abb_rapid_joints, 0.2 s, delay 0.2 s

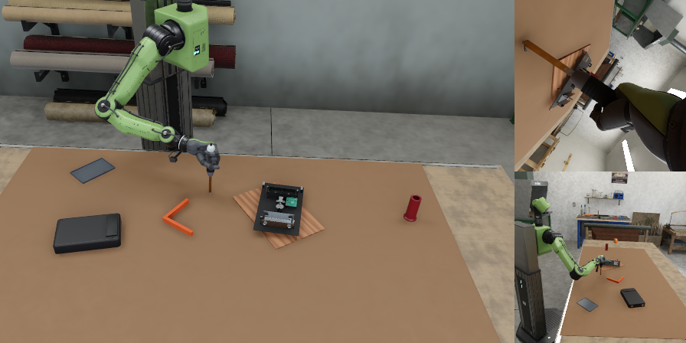R joints -14 51 109 -5 -41, 547 -381 932, 89 -45 -7, 45 89 -6, 0, tips 35 64 102, 20 38 66, 6 37 66, -9 36 59. Torso joints 665. Base. Camera 1465 -1413 1953, -46 65 -60, 79 60 4
MoveAbsJ [-13.6,51.2,108.5,-5.2,-40.7], vmax, fine, tool0;
g_MoveTo 0.0;
Set_thumb [34.6,64.1,102.5];
Set_index [20.0,38.4,66.5];
Set_middle [6.0,37.4,66.1];
Set_ring [-9.4,35.6,59.4];
Set_torso [665.1];
Set_base [0.0,0.0,0.0];

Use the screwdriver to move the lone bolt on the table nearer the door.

MoveAbsJ [-14.2,50.9,110.1,-5.9,-41.1], vmax, fine, tool0;
Set_thumb [34.1,64.7,102.4];
Set_index [20.7,44.5,58.1];
Set_middle [5.0,48.4,60.1];
Set_ring [-10.4,43.6,53.3];
